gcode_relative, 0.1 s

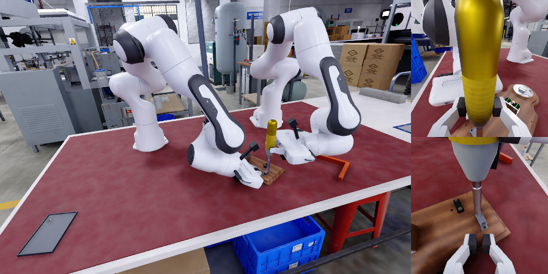R 512 24 37, 0 88 -47, 100 0 0, 8. L 510 81 133, -26 -96 1, -96 26 1, 33. Camera 1099 -320 519, -87 22 -44, 28 96 -6

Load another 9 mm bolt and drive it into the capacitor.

T1 G91 G1 X-0.7 Y-0.4 Z0.1 A-0.3 B-0.2 C0.0 S8.9
T2 G91 G1 X0.0 Y0.0 Z0.0 A0.0 B0.0 C0.0 S0.0
